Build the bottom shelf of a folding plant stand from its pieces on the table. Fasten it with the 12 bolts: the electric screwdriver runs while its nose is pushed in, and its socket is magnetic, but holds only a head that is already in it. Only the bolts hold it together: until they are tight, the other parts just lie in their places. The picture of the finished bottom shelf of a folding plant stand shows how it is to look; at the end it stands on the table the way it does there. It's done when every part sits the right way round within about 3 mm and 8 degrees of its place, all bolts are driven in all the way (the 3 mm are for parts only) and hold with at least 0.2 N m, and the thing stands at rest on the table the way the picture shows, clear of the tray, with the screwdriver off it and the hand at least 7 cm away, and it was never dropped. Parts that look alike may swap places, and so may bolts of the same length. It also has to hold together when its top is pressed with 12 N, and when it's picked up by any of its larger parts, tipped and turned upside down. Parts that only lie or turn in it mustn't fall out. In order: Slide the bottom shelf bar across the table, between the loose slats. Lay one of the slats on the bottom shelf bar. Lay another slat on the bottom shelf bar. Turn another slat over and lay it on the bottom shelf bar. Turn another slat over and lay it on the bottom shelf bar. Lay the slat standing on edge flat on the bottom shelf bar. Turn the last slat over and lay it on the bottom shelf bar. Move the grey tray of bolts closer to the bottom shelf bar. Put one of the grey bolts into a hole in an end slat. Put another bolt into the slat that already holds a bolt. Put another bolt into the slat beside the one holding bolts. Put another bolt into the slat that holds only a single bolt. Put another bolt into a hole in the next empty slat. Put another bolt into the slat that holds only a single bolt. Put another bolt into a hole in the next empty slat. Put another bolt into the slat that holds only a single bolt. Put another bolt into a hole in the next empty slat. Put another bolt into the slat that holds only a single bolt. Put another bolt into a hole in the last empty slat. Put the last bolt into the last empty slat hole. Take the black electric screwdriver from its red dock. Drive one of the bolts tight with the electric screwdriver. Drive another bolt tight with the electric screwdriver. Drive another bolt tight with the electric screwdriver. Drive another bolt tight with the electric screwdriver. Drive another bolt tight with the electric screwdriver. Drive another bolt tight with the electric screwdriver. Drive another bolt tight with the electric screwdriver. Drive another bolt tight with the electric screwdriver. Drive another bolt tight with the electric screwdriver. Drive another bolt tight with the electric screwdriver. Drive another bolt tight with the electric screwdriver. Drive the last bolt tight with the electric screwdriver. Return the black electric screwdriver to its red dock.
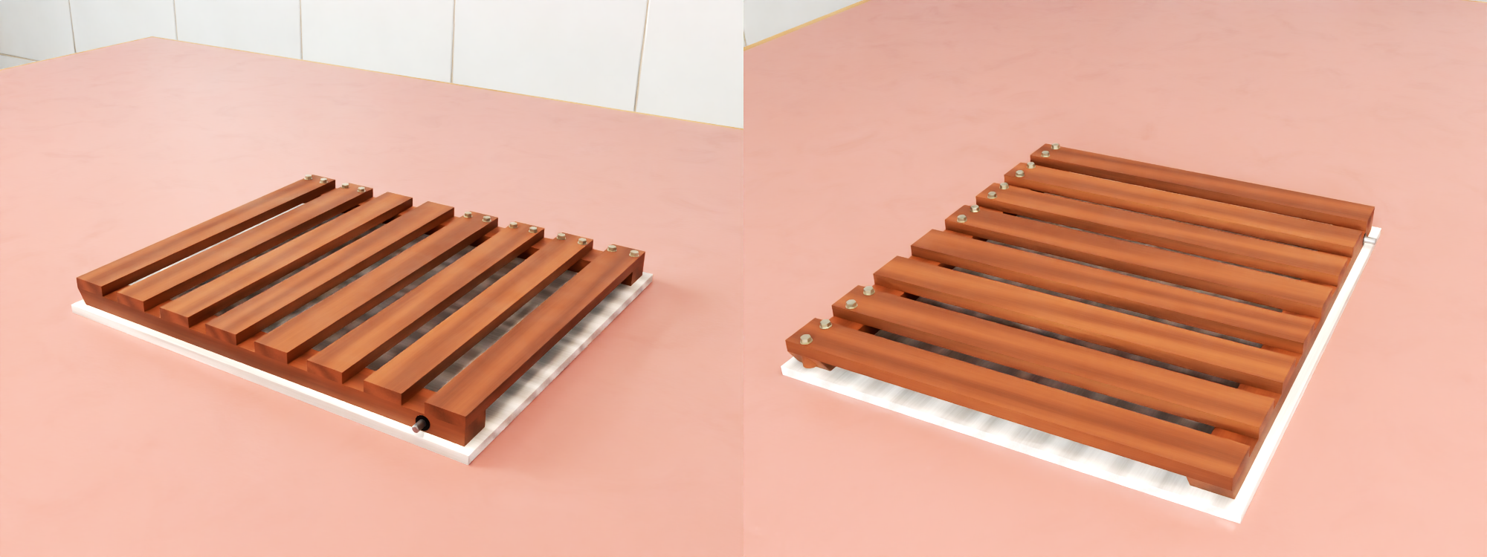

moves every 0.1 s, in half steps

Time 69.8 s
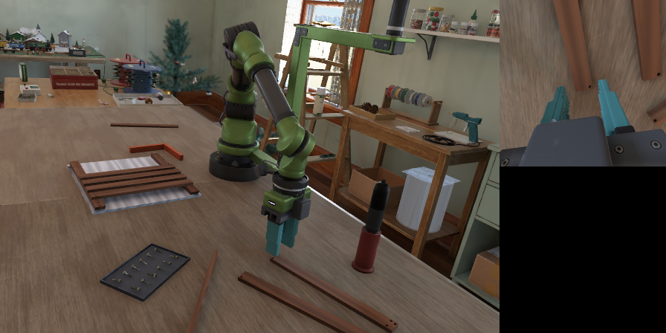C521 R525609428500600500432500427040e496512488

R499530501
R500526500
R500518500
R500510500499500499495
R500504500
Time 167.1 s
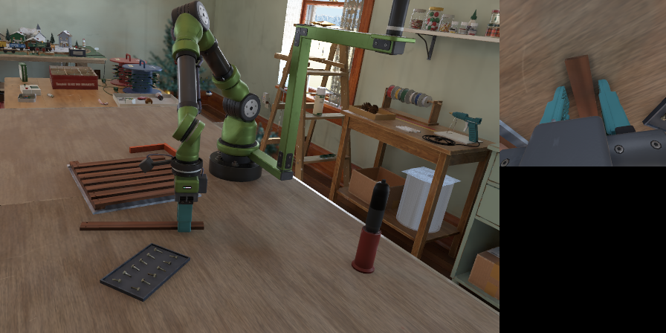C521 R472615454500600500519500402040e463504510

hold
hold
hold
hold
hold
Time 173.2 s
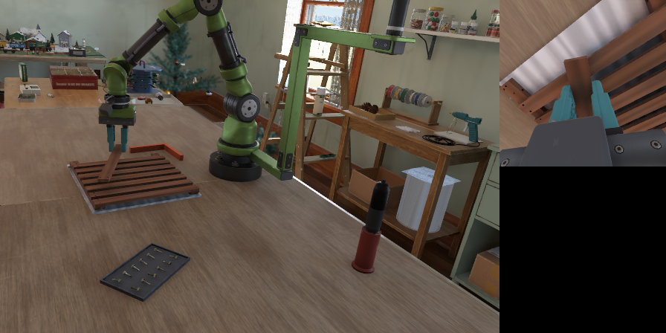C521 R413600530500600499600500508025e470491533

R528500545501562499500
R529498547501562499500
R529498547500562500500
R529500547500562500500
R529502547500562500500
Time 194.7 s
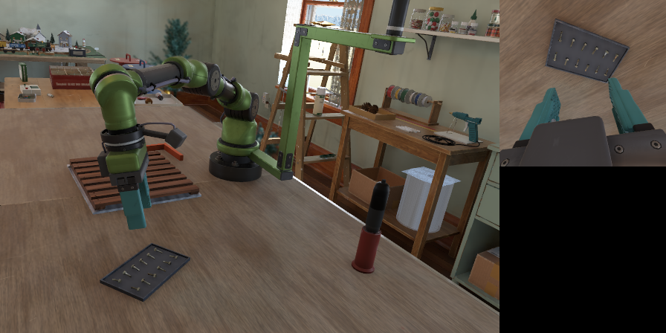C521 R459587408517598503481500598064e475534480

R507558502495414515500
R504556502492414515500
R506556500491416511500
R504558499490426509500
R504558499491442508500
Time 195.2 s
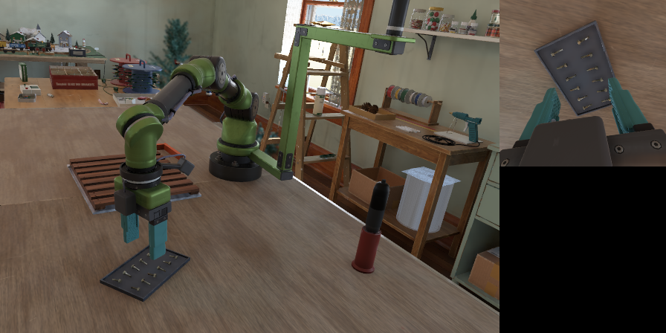C521 R460603408502600503418500557064e478530480

R503546500494466505500
R501536501499486501500
R501520501500496500500
hold
hold
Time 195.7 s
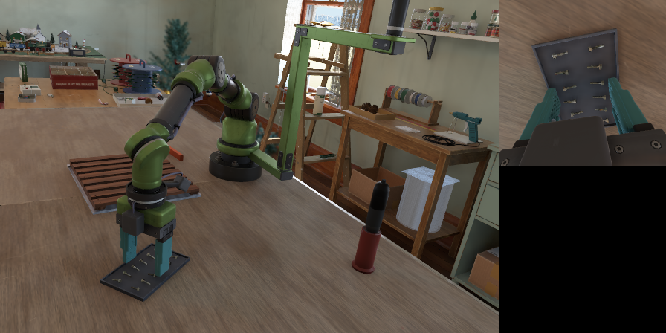C521 R461611408500600500409500542064e477530480

hold
hold
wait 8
R499504501
R499510501
R499512501
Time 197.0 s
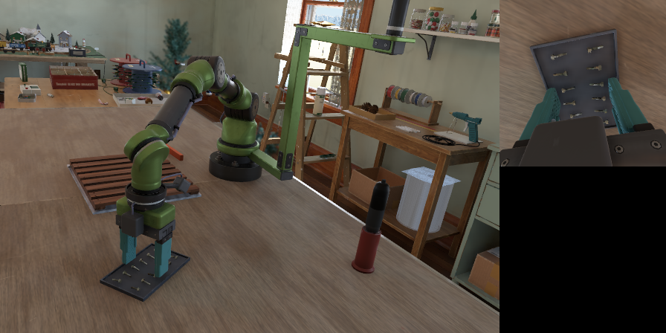C521 R461612409500600500409500542064e477530480

R500512500
R500510500
R500508500
hold
R500504500
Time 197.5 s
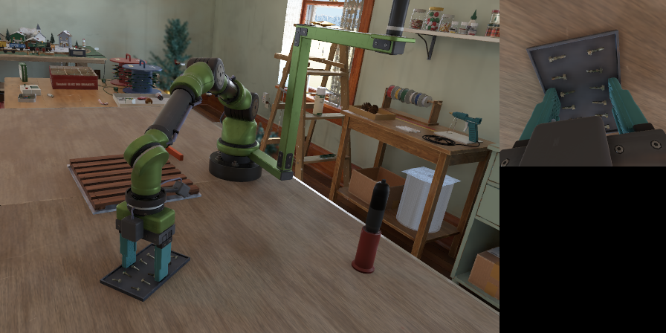C521 R461614409500600500409500542064e477531480

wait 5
R500500500500500500518
hold
hold
hold
hold
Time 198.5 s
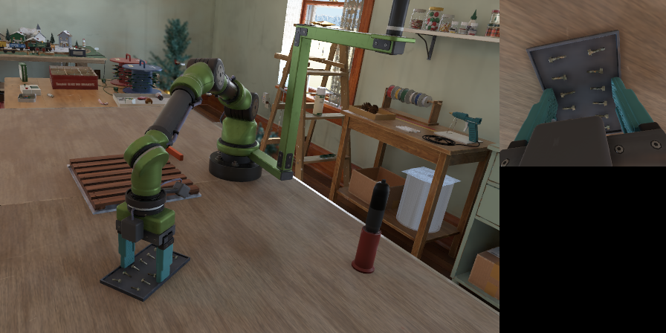C521 R461614408500600500409500542072e477531480

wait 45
R500498500
R500482500
R501462501
R501438507497492500500
R505428520499484499500
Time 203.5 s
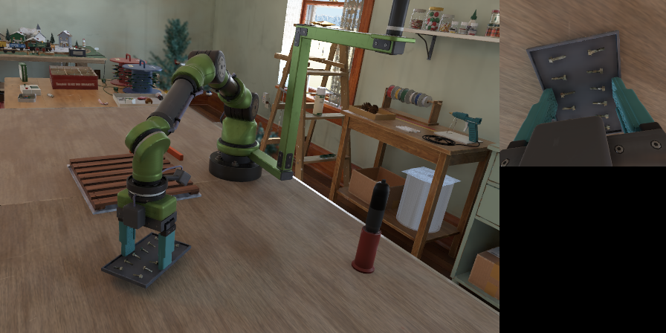C521 R461607410500600500408500538073e477527482

R509444543500470500500
R518470567500456500500
R522488580500450500500
R520492582500448500500
R520498582501448499500
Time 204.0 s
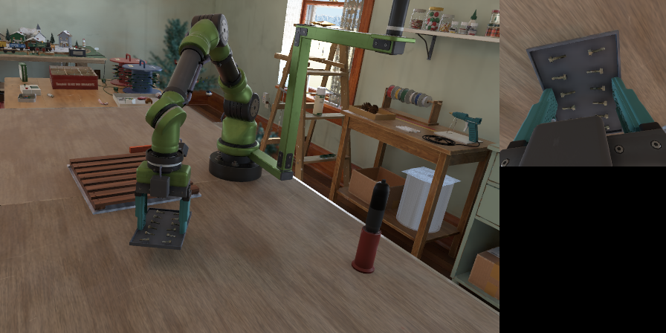C521 R465602429500600499400500497073e476509496

R519506577503452500500
R513524556503466500500
R507540531501480499500
R504542513501492499500
R501532504
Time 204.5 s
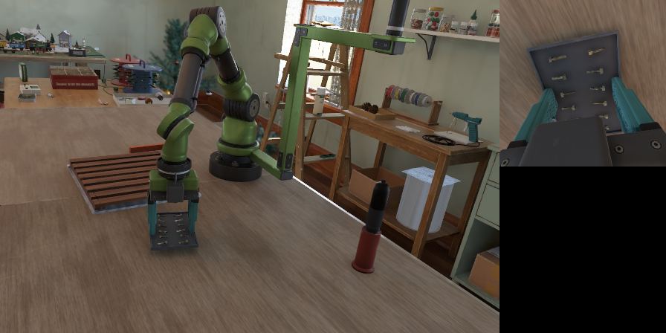C521 R468611440501600499404500473073e474505501

R500514500
hold
R499494499
hold
hold
hold
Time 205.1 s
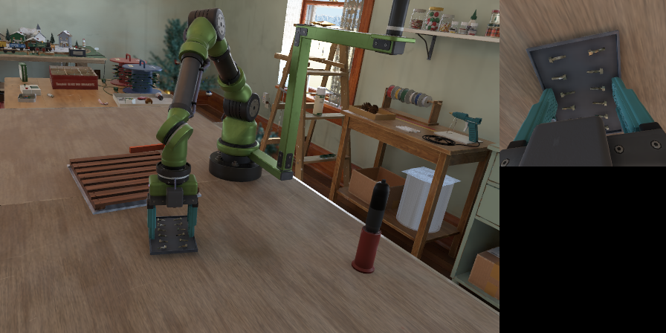C521 R467613440501600500403501474073e474506500

R500496500
R500500500
R500504500
R500504500
R501502501
R501500501
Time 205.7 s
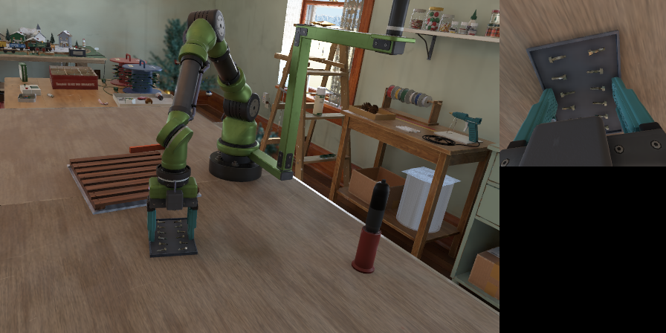C521 R467614440500600500403500474073e474507499

R501500501500500500490
R500500500500500500490
R500500500499500499490
hold
R501500501
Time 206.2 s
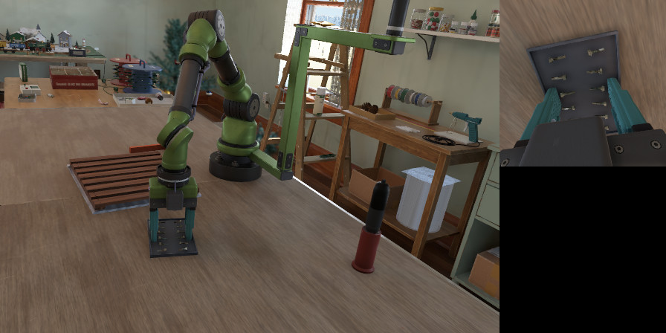C521 R467614440500600500403500474063e474507499

hold
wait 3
R500500500500500500505
hold
R500496500
R500490500500500500497
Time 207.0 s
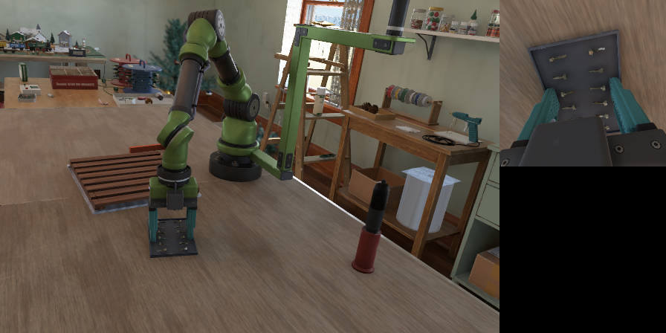C521 R468614440500600499403500474068e474506499

R500484500
R500484500
R500490500500500500507
hold
hold
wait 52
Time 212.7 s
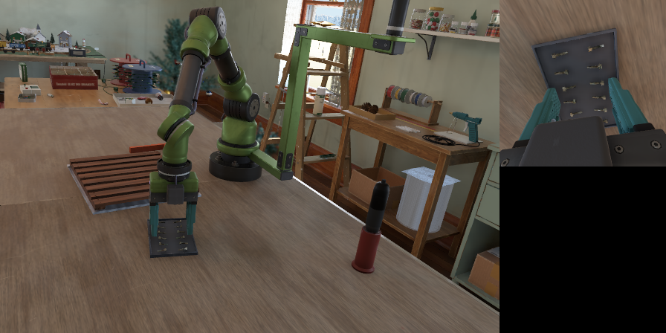C521 R468611440500600500403500474065e474505500

R501492499500494497500
R503476497502482490500
R507468493502464482460
R513472491500444470460
R517480490496428460460
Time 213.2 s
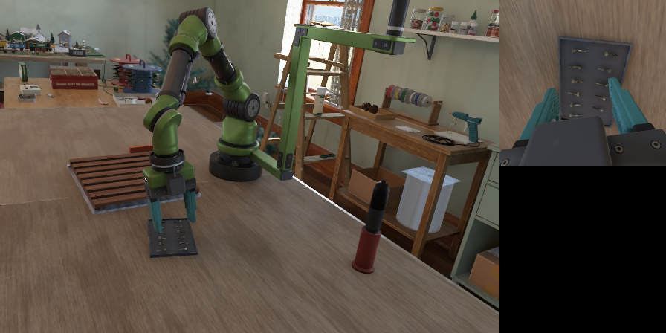C521 R470605438517598503419516444065e469507502

R517484490491422454500
R516486491485422451500
R515488492480424451500
R513490494474426451500
R512492492467430449460
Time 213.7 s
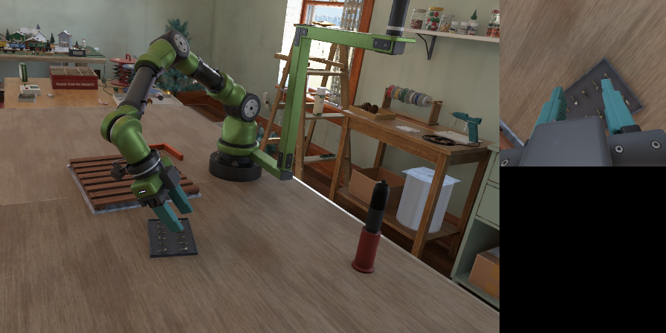C521 R474601436554583514487524404040e453522500

R509498492466438450465
R506508495467446455500
R503520497472460463500
R501532499484480479500
R503532500495494494500
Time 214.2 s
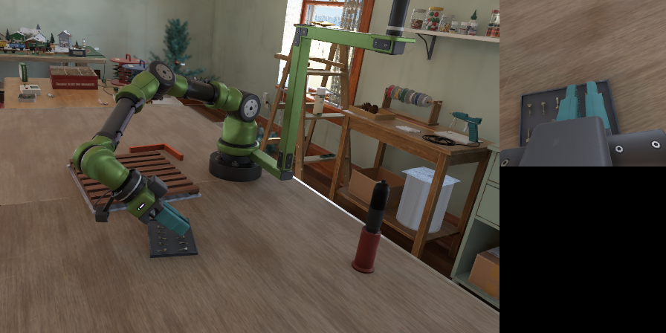C521 R475606435573566520526500404013e446541496

R501518501499498499500
hold
R499500499
hold
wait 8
R500502500
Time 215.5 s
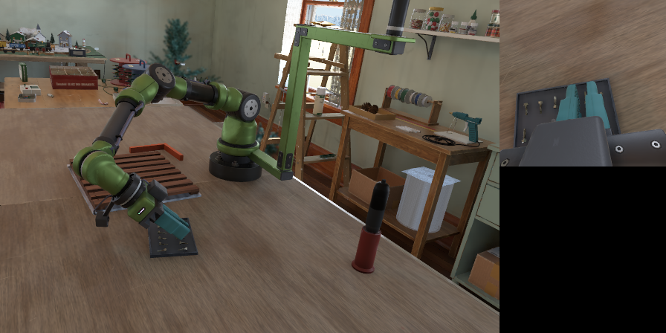C521 R475607435573566520527500404013e446542495

R500508500
R501516499
R503518500
R501516501500502500500
R500512500
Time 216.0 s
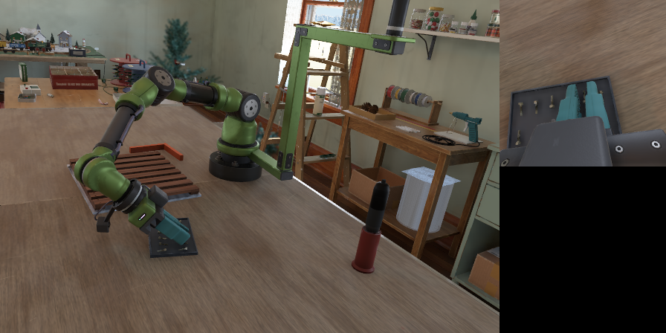C521 R475611435573566520526500404013e445544495

R499510499
R499506499
R500504500500500500488
hold
hold
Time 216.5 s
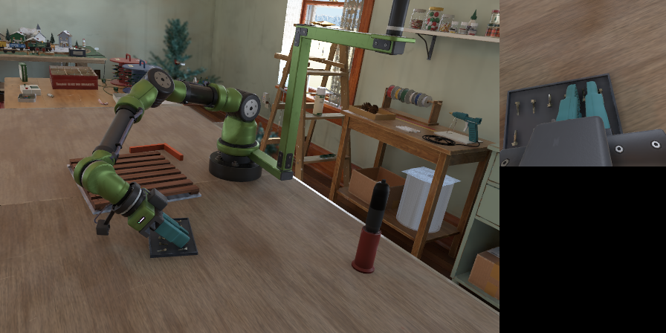C521 R475612435573565519526500403013e445545495

hold
hold
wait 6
Re506492497
R500498500
R499480501503502503500
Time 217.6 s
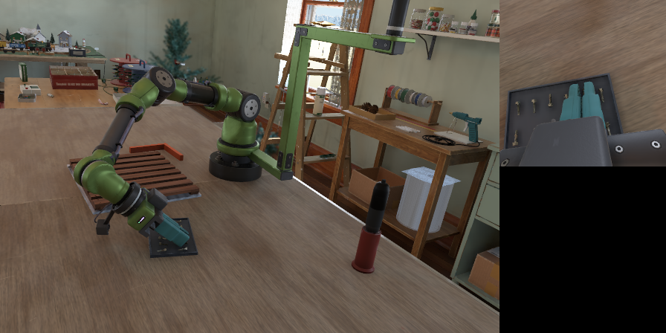C521 R475612435573566519526500403006e446544494

R490460504508508506500
R471456513526528514500
R452464522546546521500
R443476527555556525500
R441486527557560527500
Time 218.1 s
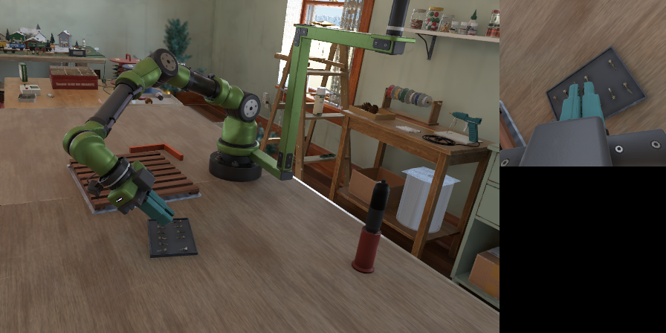C521 R465602440567572518487535407006e447533498

R442490526555562528500
R441492524554562527500
R439492525554562527500
R441492527554564527500
R441494527553564525500
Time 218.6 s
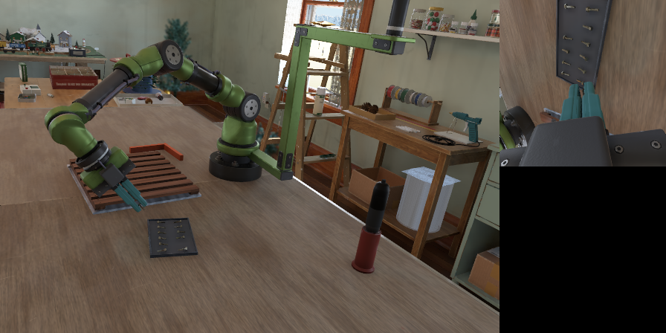C521 R448600446558579519432560459006e449527500

R441494527553564525500
R441494527551566527500
R441494527551566527500
R441492527548568526500
R441494527548568526500
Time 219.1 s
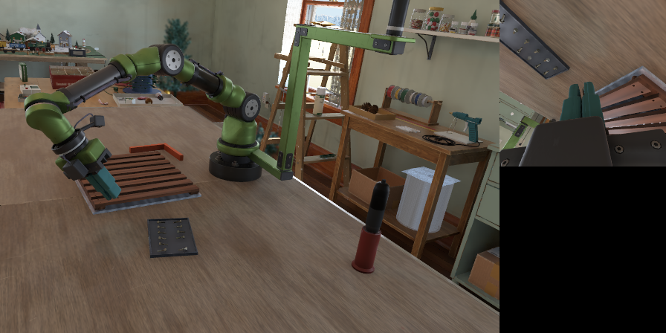C521 R431598453551583523416541536006e450528498

R441496527548566526500
R443502527547564525500
R449510524541558525500
R458518519533550521500
R474526513519530512500
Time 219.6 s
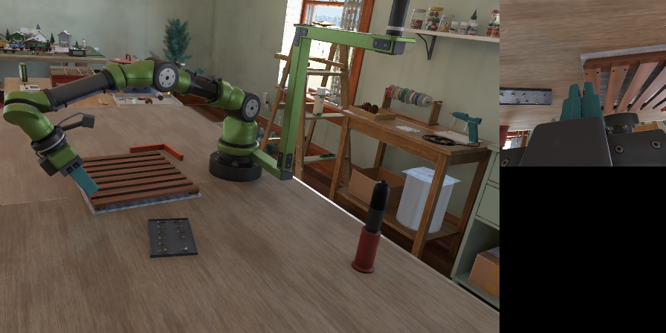C521 R418601459546584528444502583006e447537496

R488532508510512505500
R497522503
hold
hold
hold
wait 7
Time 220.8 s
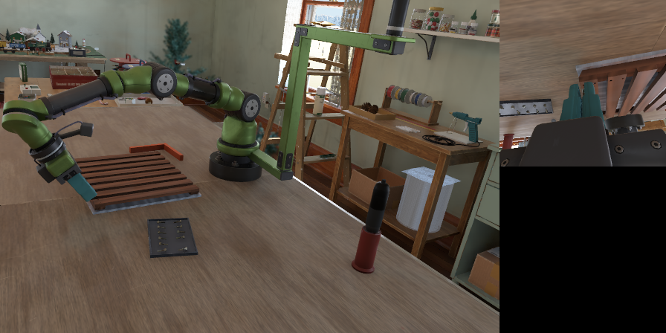C521 R417604460546584529446500584006e446540495

R503502500
R507506505
R511506506
R511506506
R507508505
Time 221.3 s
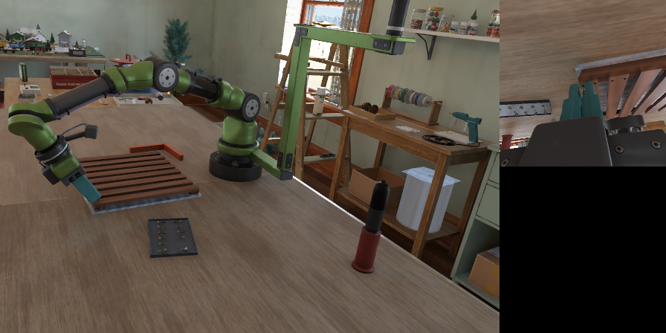C521 R419606461546584529446500584006e447537496

R503508503
R500508500
R500506500
R500506500
R500506500
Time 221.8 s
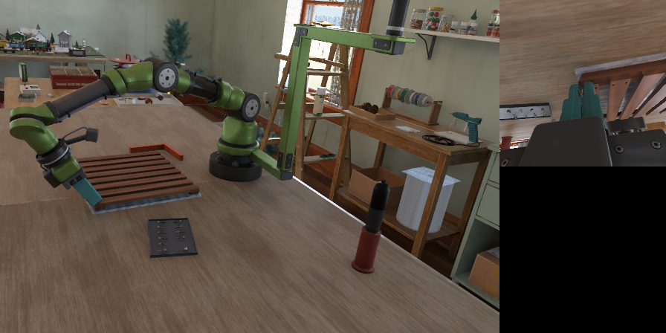C521 R420608461546584529446500584006e447537496

hold
R500502500
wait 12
R500500500500500500515
R500500500500500500504
hold
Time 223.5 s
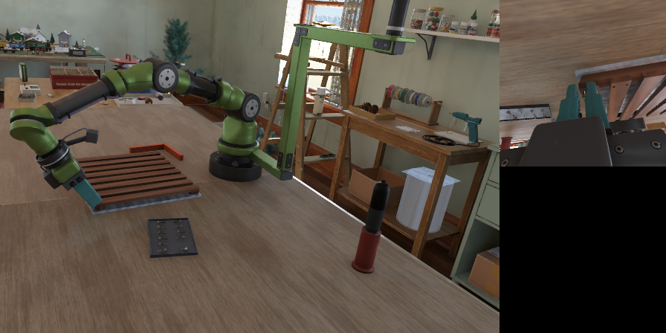C521 R420608461546584529446500584014e447537496

hold
hold
hold
hold
hold
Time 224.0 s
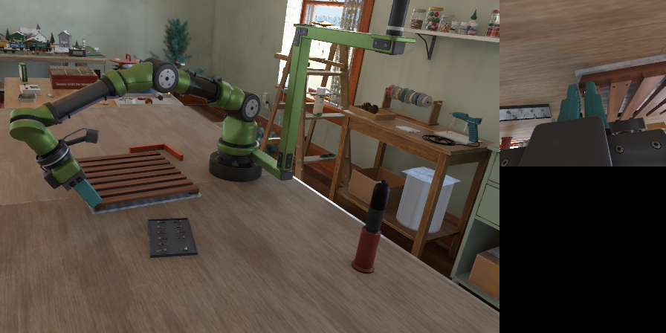C521 R420608461546584529446500584010e447537496

R500496500
R497476497
R500458494500500506500
R519458491502500523500
R540470488504502540500
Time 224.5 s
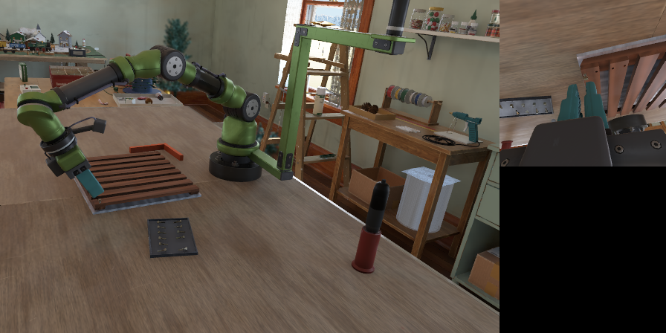C521 R422601460536588530447493584010e451529496

R554480486499502552505
R564490485496504561500
R573498482490506566500
R579500483484506569500
R579498483478506566497
